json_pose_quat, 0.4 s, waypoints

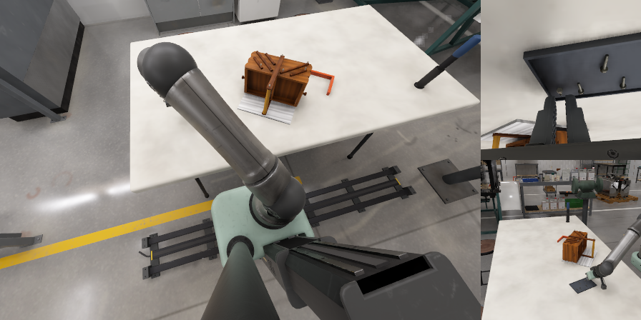R 591 138 28, 11 -66 -74, 99 16 0, 10. Base. Camera -10 134 622, 39 -11 -91, -28 -96 0
{"arm": {"position": [0.591, 0.138, 0.028], "rotation": [0.274, 0.603, 0.712, -0.232], "gripper": 0.010}, "base": [0.000, 0.000, 0.000]}

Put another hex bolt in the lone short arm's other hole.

{"arm": {"position": [0.591, 0.138, 0.023], "rotation": [0.273, 0.605, 0.711, -0.233]}}
